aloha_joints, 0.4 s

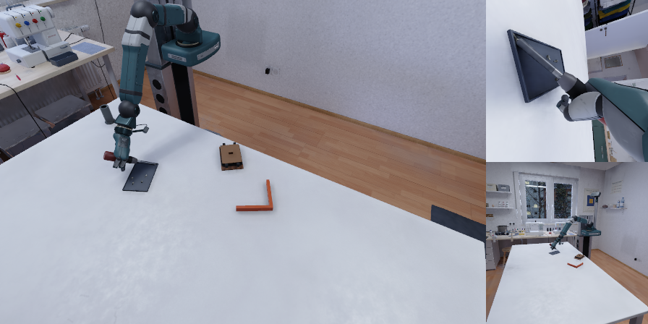R joints 79 65 79 -15 -44, 186 -705 27, -34 -40 -85, 70 -71 5, 0, tips 35 65 103, 21 39 66, 6 39 65. Torso joints 641. Base. Camera 942 -1101 780, -31 63 -71, 89 46 2
[1.376, 1.138, 1.386, -0.254, -0.763, 0.00, 0.035, 0.065, 0.103, 0.021, 0.039, 0.066, 0.006, 0.039, 0.065, 0.641, 0.000, 0.000, 0.000]

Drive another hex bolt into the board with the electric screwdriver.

[1.369, 1.146, 1.346, -0.189, -0.797, 0.00, 0.034, 0.066, 0.102, 0.021, 0.048, 0.057, 0.006, 0.048, 0.058, 0.641, 0.000, 0.000, 0.000]
